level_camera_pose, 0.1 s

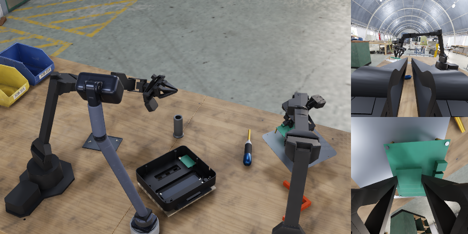R 451 1142 1321, 11 96 27, -48 -18 86, 39. L -21 1020 1424, 90 -11 -42, -43 0 -90, 6. Camera 1282, -1 63 78, 100 2 0
R613785580511596527452482586039 L495755606590489458457500410006

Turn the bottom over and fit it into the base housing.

R608782580504594534450473582029 L496755605590489458457500410006
